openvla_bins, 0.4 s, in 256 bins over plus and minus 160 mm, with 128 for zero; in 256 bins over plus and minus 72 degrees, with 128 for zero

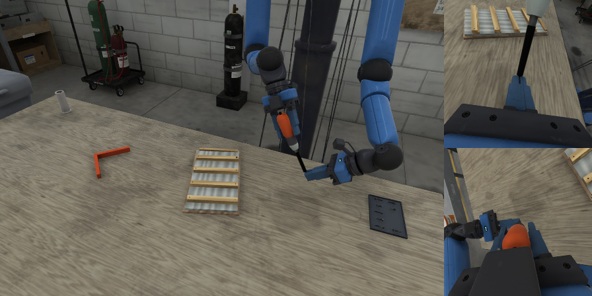R 200 -46 857, 27 96 7, -79 18 58, 39. L 278 86 902, -73 28 62, 43 -53 74, 1. Base. Camera 665, 1 -82 -58

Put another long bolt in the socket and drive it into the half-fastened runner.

128 127 128 128 128 128 3 128 128 128 128 128 128 1 128 128 128
